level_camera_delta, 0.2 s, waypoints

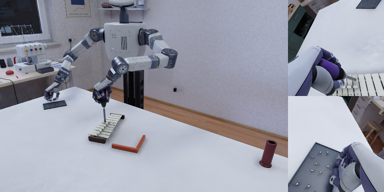R -648 601 1349, 13 95 -29, -90 0 -43, 0, tips 17 36 106, 19 58 108, 7 44 74, -10 40 66, -21 39 60. L -219 449 1029, 2 100 2, 100 -2 7, 27, tips 14 -23 124, 23 -65 125, 6 -65 125, -10 -44 56, -22 -42 51. Base. Camera 617, 0 38 93, 100 -1 0

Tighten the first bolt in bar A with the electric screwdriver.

R500500500t500501500i500500500m500500499r500500500l500500500 L500502500501499500485t502465487i498516494m500515493r500500500l500500501 B500500500
